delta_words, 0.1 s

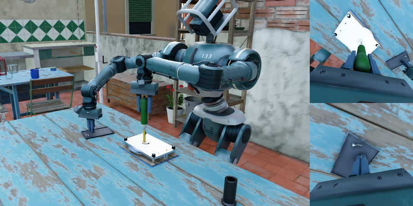R -320 551 1297, 0 100 0, -96 0 29, 3. L -42 378 1124, -1 100 -2, -94 0 33, 34. Base. Camera 567, 0 30 96, 100 -1 0

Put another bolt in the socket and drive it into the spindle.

R right 0 close 3 L down 5 cw 1 close 34
